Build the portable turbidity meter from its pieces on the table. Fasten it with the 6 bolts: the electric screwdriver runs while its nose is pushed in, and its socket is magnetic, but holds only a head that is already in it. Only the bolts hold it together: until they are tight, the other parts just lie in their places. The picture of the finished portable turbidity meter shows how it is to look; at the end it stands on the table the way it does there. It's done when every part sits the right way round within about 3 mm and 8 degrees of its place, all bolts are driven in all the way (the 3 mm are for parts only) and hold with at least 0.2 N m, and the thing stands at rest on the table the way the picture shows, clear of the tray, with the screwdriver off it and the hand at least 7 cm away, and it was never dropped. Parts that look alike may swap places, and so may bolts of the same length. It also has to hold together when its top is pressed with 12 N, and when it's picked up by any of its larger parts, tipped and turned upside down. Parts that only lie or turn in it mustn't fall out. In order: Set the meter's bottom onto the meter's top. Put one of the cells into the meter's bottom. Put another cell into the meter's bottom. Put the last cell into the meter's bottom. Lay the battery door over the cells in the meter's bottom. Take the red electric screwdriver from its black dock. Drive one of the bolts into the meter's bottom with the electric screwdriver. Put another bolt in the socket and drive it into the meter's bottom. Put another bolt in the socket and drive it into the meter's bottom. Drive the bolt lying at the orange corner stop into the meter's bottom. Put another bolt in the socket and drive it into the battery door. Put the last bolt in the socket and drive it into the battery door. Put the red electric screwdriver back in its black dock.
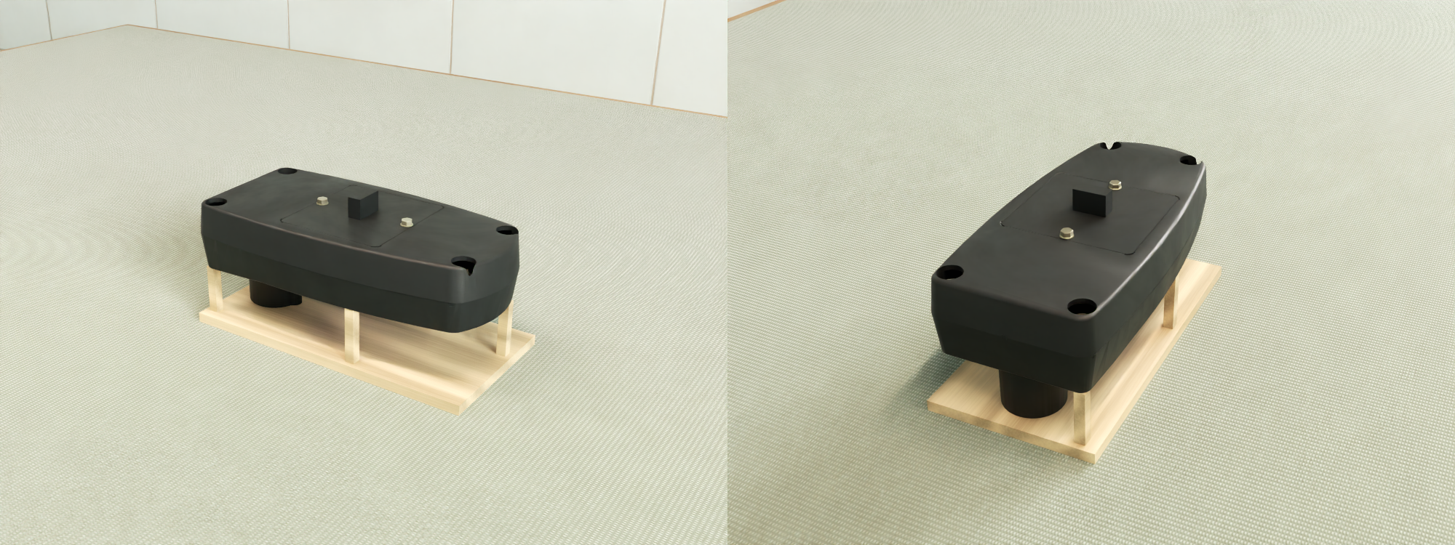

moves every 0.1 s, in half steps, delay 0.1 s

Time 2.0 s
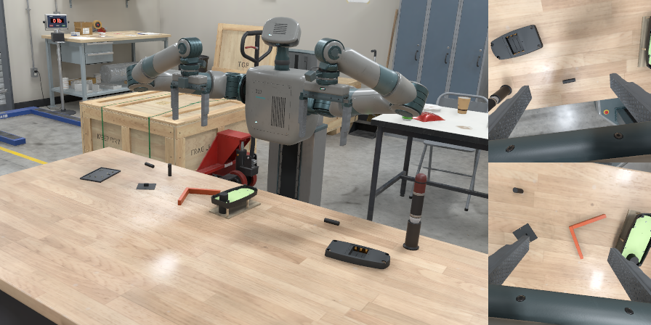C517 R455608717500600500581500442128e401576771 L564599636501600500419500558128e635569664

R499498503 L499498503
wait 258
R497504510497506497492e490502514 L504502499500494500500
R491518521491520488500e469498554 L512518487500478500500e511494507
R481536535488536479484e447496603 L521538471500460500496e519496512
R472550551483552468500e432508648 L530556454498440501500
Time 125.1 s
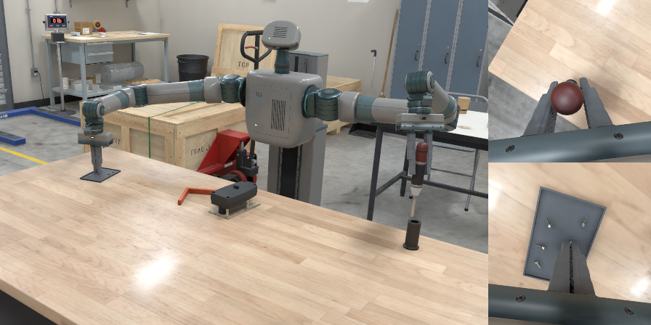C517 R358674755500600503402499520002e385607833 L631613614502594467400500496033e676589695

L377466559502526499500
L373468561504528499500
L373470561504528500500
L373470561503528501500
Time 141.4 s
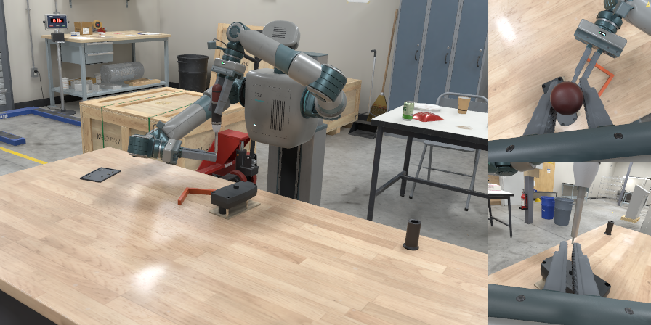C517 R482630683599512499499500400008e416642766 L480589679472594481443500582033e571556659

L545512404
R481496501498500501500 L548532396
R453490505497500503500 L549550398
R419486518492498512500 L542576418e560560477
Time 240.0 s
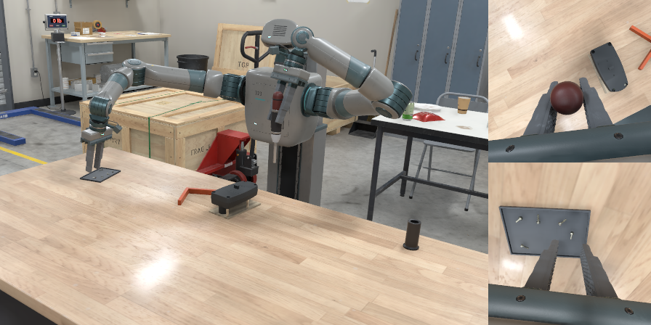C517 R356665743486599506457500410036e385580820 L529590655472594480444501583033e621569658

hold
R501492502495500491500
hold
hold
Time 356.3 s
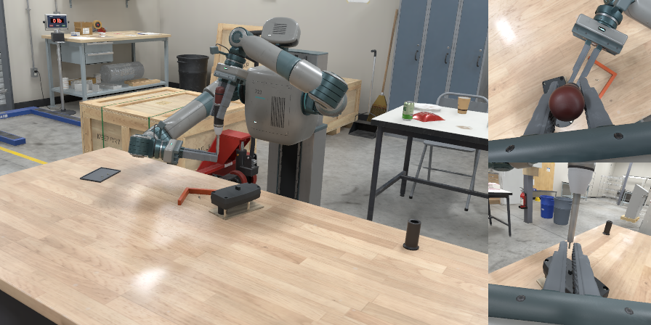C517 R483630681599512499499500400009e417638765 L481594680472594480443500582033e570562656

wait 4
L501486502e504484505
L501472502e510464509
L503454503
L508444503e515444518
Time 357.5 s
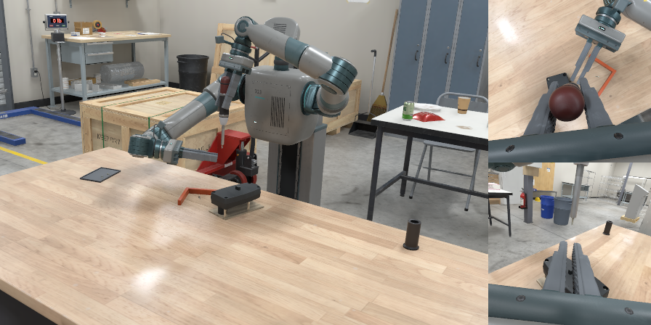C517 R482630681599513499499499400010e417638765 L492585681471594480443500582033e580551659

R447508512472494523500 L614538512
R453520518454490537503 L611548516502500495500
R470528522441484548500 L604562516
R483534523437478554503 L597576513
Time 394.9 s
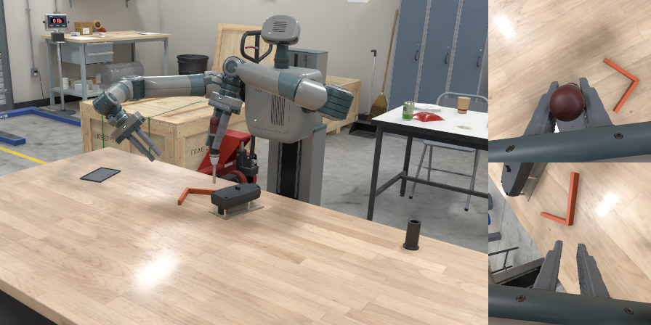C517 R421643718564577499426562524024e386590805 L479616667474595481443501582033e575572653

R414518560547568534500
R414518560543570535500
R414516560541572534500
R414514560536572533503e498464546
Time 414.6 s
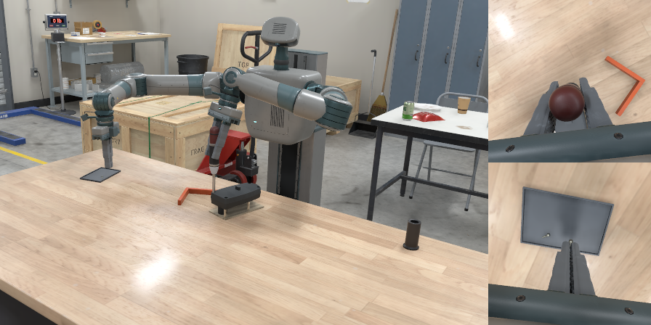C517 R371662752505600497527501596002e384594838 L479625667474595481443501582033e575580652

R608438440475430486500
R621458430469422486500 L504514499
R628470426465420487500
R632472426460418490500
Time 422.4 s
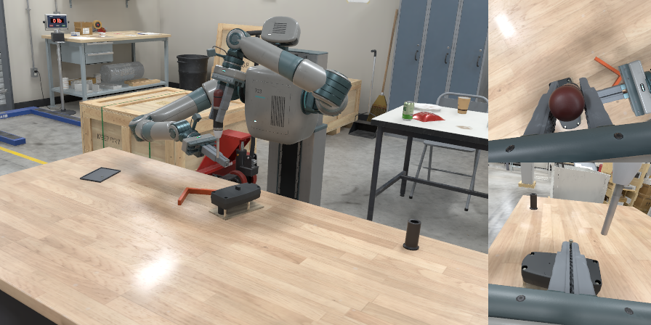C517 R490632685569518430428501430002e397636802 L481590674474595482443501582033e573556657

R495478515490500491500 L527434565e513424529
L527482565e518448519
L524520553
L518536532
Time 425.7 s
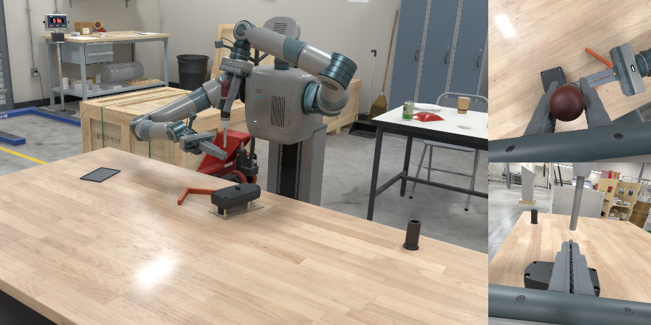C517 R489630687569512429429500430002e397636805 L486589685474595482443501582033e576549660

L501516504
L501516502
L503512501
L503508501
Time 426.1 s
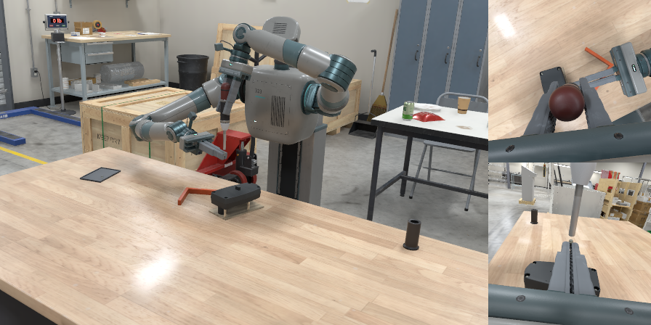C517 R489630687569512429429500430002e397636805 L486592686474595481443501582033e576550659

L503508501
L501510504
L501512504
L501512504
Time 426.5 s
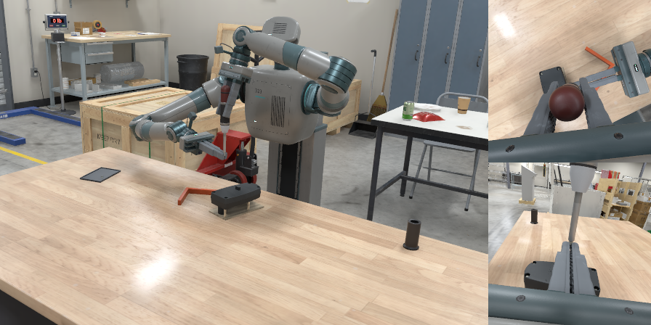C517 R489630687569513429428501430002e397636805 L486594686474595481443501582033e576551659

R503492501 L501510504
hold
hold
L503500501
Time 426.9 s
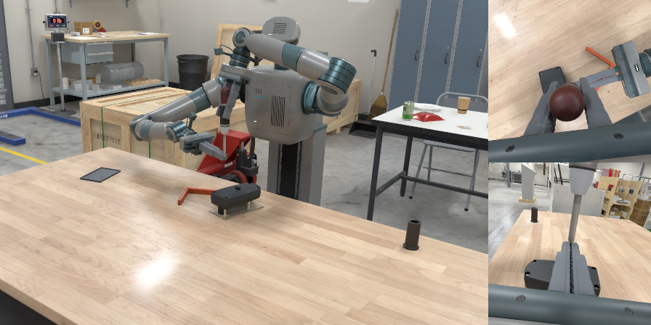C517 R489630687569513429429501430002e397636804 L486595686474595481443501582033e576552659

L503492501
L503488501
hold
hold
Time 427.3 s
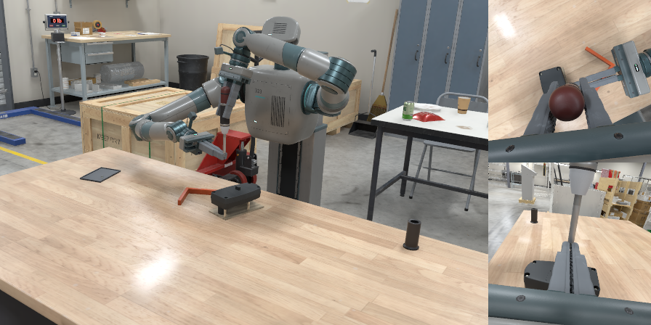C517 R489630687569513429429500430002e397636804 L486594686474595481443501582033e576551659

L501496504
hold
hold
Le468564482
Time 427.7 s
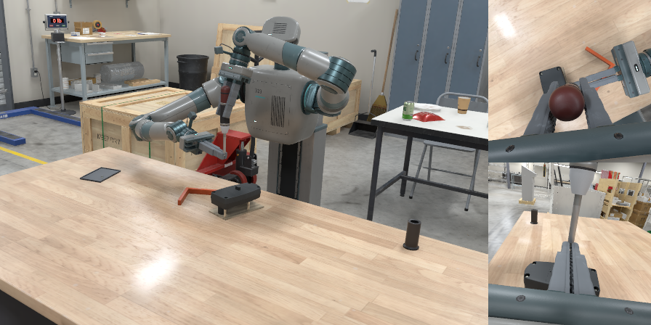C517 R489630687569512429429500430002e397636805 L486594686474595481443501582033e576551659

hold
hold
hold
hold
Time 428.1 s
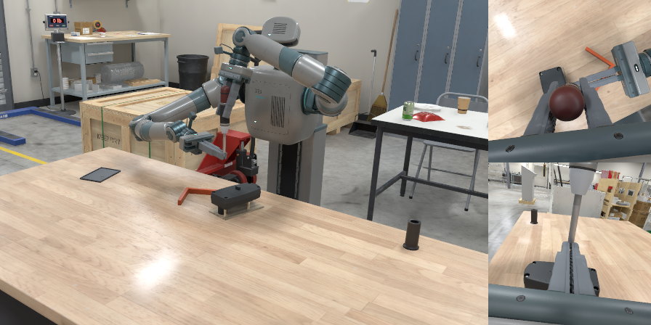C517 R489630686569512429429500430002e397636804 L486594685474595481443501582033e572559657

hold
hold
R503500501500500500515
R503500501500500500508
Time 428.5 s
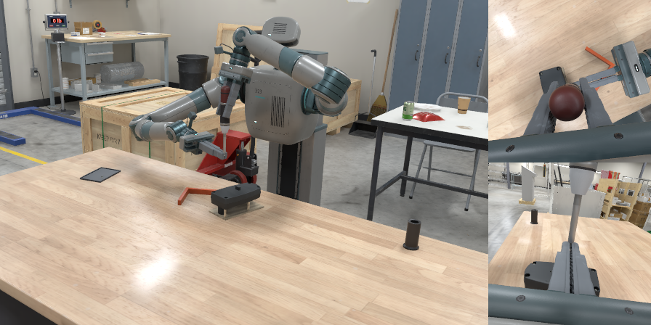C517 R489630687569512429429500430013e397637805 L486594686474595481443501582033e572559657

hold
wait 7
L503494501
L503482501e506482504
L503468501e512462510
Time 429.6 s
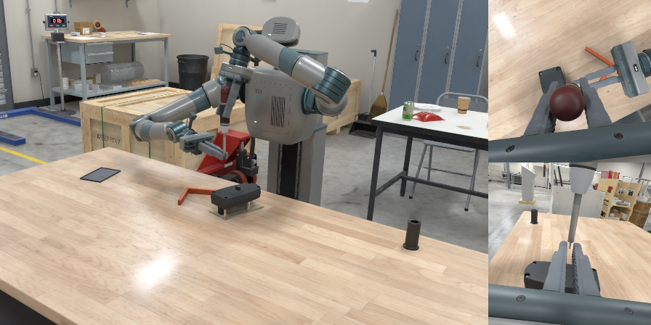C517 R489630687569512429429500430010e397637805 L486594686474595482443501582033e572558657

L510450498
L524442495
L553464482e553486499
R499498503 L584500473
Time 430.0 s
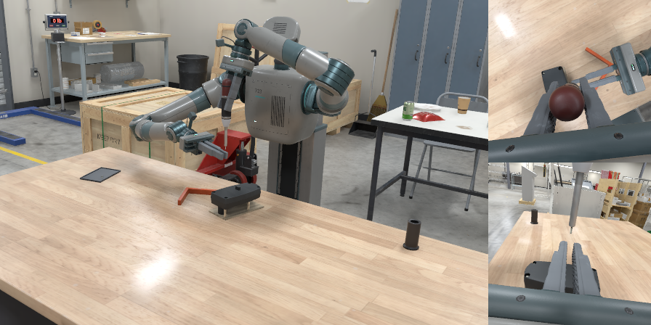C517 R489630687569512429429501430010e397637805 L491586684474595481443501582033e576552659

R483494517504500499500e486484520 L595546468
R462492536509502496505 L586582474
R434498551528504489500 L562612483
R414506556550510479500 L538624492e548578480
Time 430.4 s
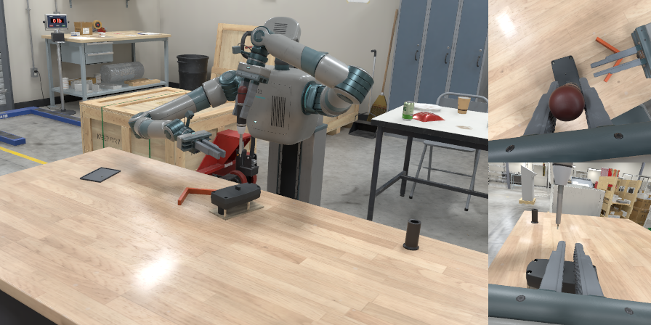C517 R482630692569516429428509432015e394633811 L503600679473595481443500582033e591561655

R403514554568514470500 L519618499
R403518550577518466500 L510598503
R406520544579524466500 L505562502
R407522544580528468503 L503530503
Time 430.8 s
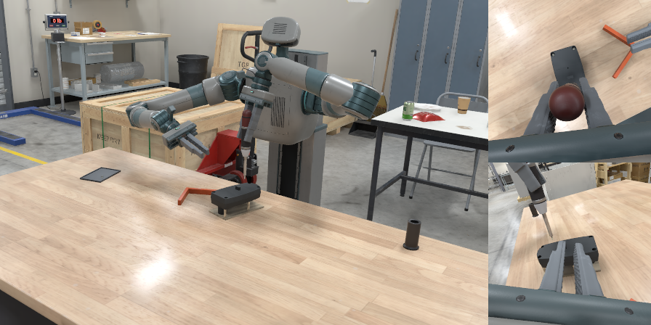C517 R466633700566533433427549452015e389622822 L505616679474595481443501582033e595571653

R407522544578532468500
R405522542578534468500e484432536
R405522542577538471500
R406522544576542474503
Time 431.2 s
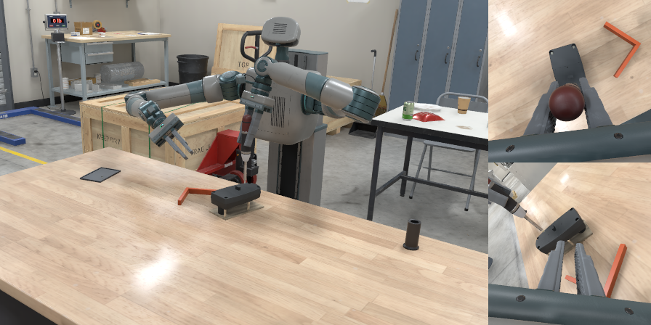C517 R452637706562548438432572488018e386611829 L505617679474595482443501582033e595572652

R407522544574546474500
R406520544572550475500
R406518544571554477500
R404516545569556480504
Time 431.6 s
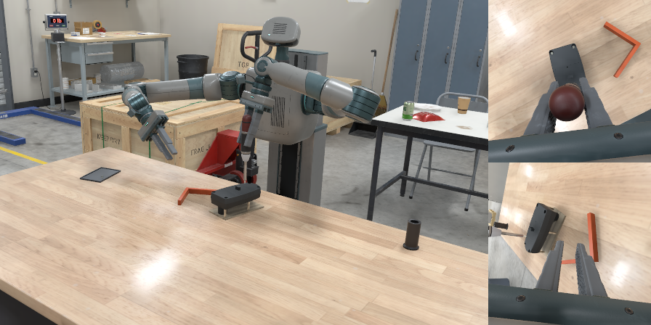C517 R436640713554564445447576536021e385603833 L505617679474595482443501582033e595572652

R404516545568560481500
R404520547566562483500
R404520547563566485500
R404520547562568487503
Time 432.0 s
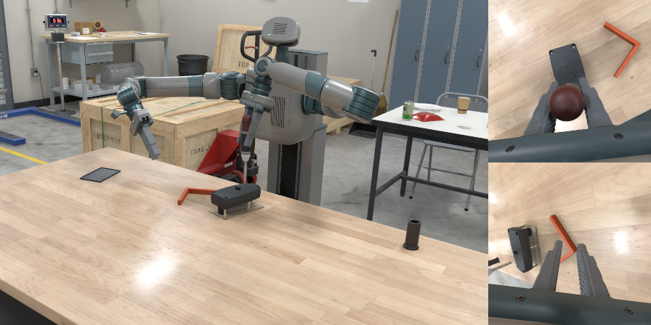C517 R418644721543579456479556580028e384597835 L505617679474595482443501582033e595572652

R404520547558570491500
R404518547557572493500e498468490
R404518547554574497500
R404516545551576498504
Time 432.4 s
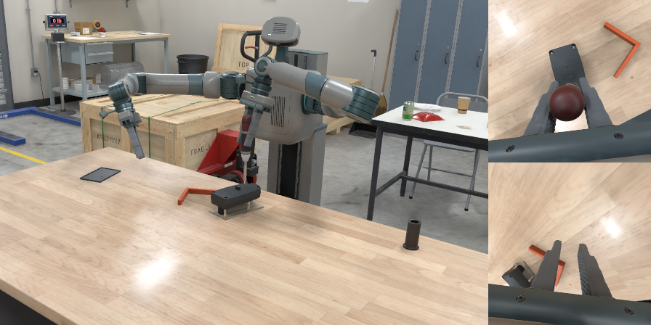C517 R404647727533588467512531594028e384592835 L505616679474595482443501582033e595572652

R404516545548578501500
R403516543546580504500
R404514545543580507500
R404514545540582509503
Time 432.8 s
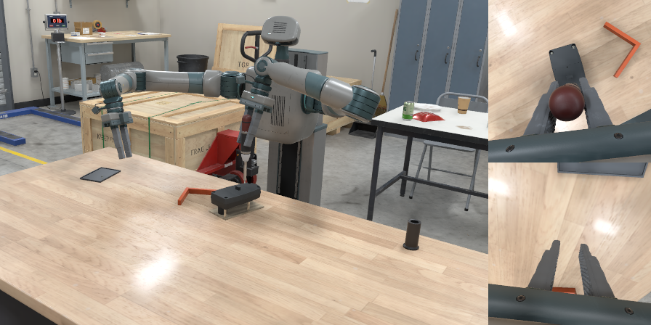C517 R386651736519596481558504581035e384589833 L505617679474595482443501582033e595572652

R403512548537582512500e499480481
R401514548534584515500
R406526546531580518500
R416544543526574518500
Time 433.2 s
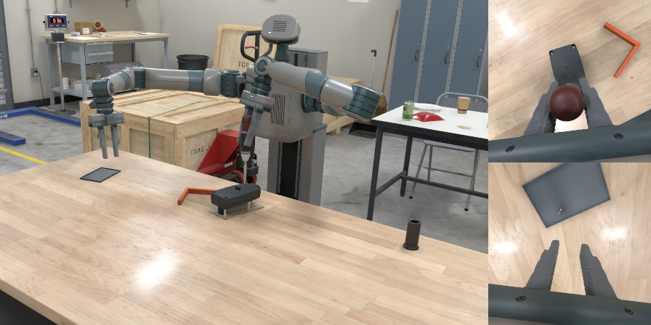C517 R372653742507599492586498551035e384586831 L505616679474595481443501582033e595571652

R440556529518552514500
R468558517510528509504
R489544506
hold
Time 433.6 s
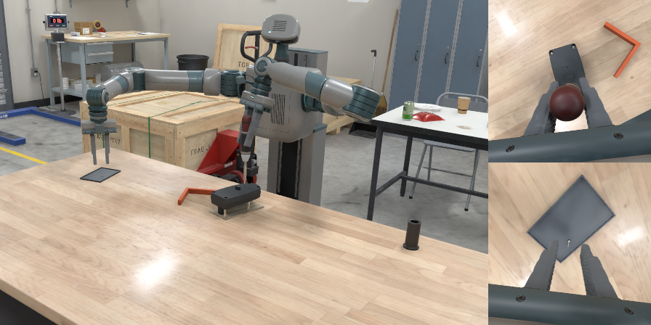C517 R364662746501600500595500531039e384589829 L505617679474595482443501582033e595571652

hold
R503500501500500500500
hold
hold
R503496501500500500503
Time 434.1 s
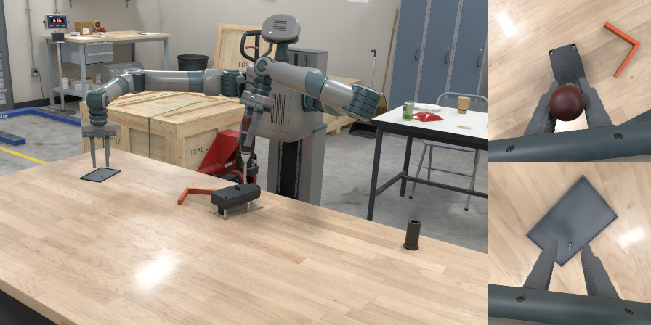C517 R364664746500600500595500530039e384589829 L505617679474595482443501582033e595571652

hold
R503496501500500500495
hold
hold
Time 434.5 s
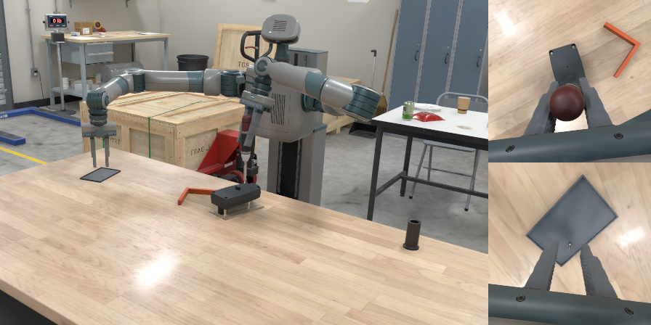C517 R364663746501600500595499530036e384589829 L505617679474595482443501582033e595571652

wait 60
R503500501500500500475 L503498501
R503512501 L500504500
R504524500 L500510500
R504538500 L500516500
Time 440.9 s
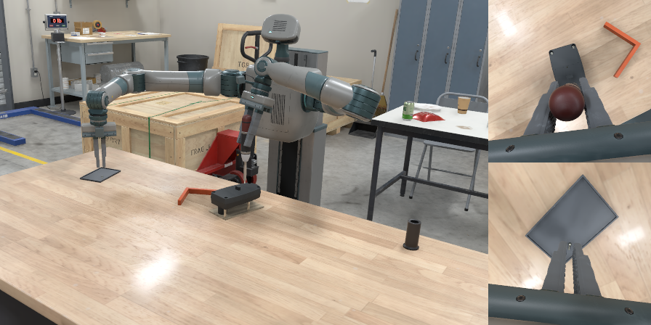C517 R364665746501600500595499530011e384590829 L505618679474595482443501582033e595571652

R504544500 L500514500
R504542500 L502508499
R503532501 L503502501
R503520501
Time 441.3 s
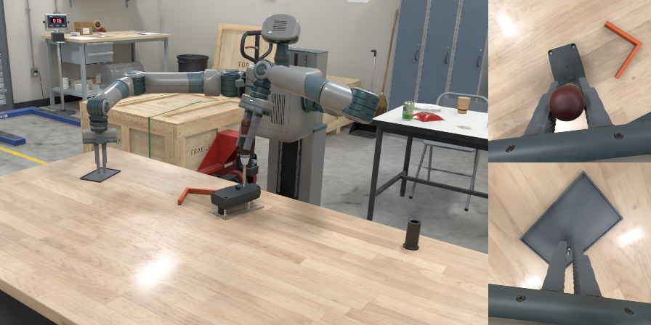C517 R364672746501600500595499530011e384593828 L504620679474595482443501582033e595573652

R503512501
R503506501
hold
hold
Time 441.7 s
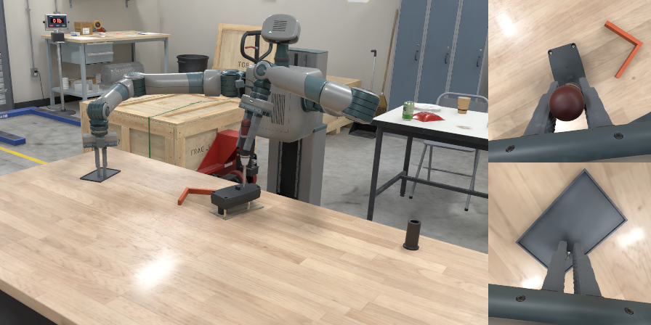C517 R364674746501600500595499530011e384594828 L504620679474595482443501582033e595573652

hold
hold
Re501528497 Le487538494
hold
hold
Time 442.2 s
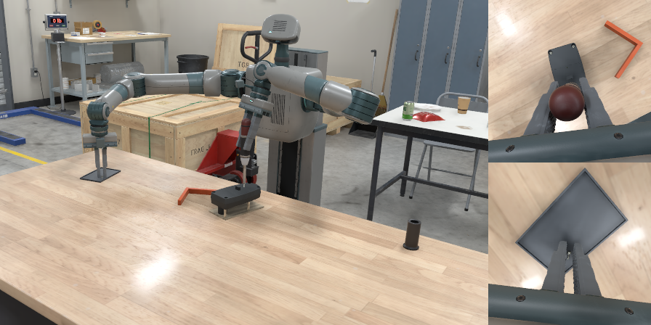C517 R364674746501600500595499530011e384596828 L504620679474595482444501583033e594577651

L502496499500498500500
L503496501
hold
hold
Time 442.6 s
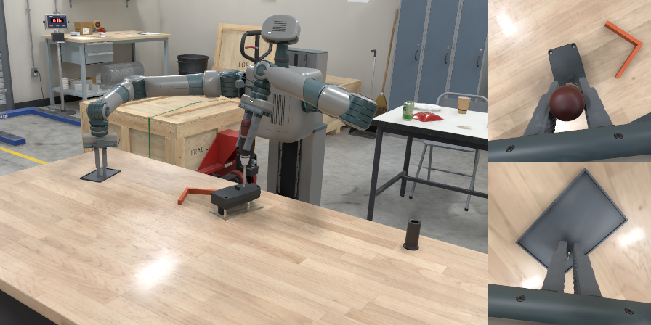C517 R364674746501600500595499530011e384597829 L504620679474595482443501582033e593578651

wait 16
R503498501500502500489
L503500501
L503506501
L503508501
